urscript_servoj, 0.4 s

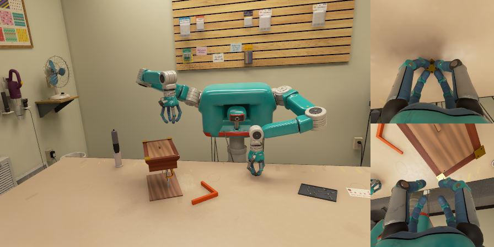R joints 120 84 -98 110 -62 90 17, 404 -325 308, 0 0 -100, -87 -49 0, 38, tips 0 -26 123, 25 0 123, 0 26 123, -25 0 123. L joints 75 37 -82 109 -105 80 28, 378 93 13, 0 0 -100, 50 -87 0, 17, tips 0 15 122, 16 0 122, 0 -16 123, -14 0 122. Torso joints 379. Base. Camera 1654 -11 643, -95 -19 -27, -17 98 -7
servoj([2.0979, 1.4687, -1.7069, 1.9227, -1.0776, 1.5761, 0.2962]) # right
rq_move(179) # right
set_thumb([0.000, -0.026, 0.123]) # right
set_index([0.025, 0.000, 0.123]) # right
set_middle([0.000, 0.026, 0.123]) # right
set_ring([-0.025, 0.000, 0.123]) # right
servoj([1.3093, 0.6408, -1.4379, 1.9079, -1.8306, 1.3925, 0.4946]) # left
rq_move(221) # left
set_thumb([0.000, 0.015, 0.122]) # left
set_index([0.016, 0.000, 0.122]) # left
set_middle([0.000, -0.016, 0.123]) # left
set_ring([-0.014, 0.000, 0.122]) # left
set_torso([0.379])
set_base([0.000, 0.000, 0.0000])

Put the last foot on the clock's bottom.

rq_move(178) # right
set_thumb([0.000, -0.025, 0.123]) # right
set_index([0.026, 0.000, 0.123]) # right
set_ring([-0.026, 0.000, 0.123]) # right
servoj([1.3159, 0.6441, -1.4310, 1.9122, -1.8222, 1.3967, 0.4967]) # left
rq_move(255) # left
set_thumb([0.000, 0.006, 0.118]) # left
set_index([0.000, 0.000, 0.115]) # left
set_middle([0.000, 0.000, 0.115]) # left
set_ring([-0.001, 0.000, 0.115]) # left
set_base([0.000, 0.000, -0.0001])
